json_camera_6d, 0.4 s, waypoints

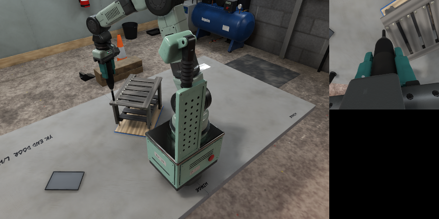R -255 -165 1037, 2 79 61, 53 -53 66, 37. Camera 1644, -2 -79 -61
{"arm": {"position": [-0.255, -0.165, 1.037], "rotation": [-0.847, -0.308, 0.432, 0.530, -0.529, 0.663], "gripper": 0.037}}

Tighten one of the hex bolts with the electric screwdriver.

{"arm": {"position": [-0.256, -0.166, 1.042], "rotation": [-0.847, -0.311, 0.432, 0.531, -0.530, 0.661], "gripper": 0.027}}
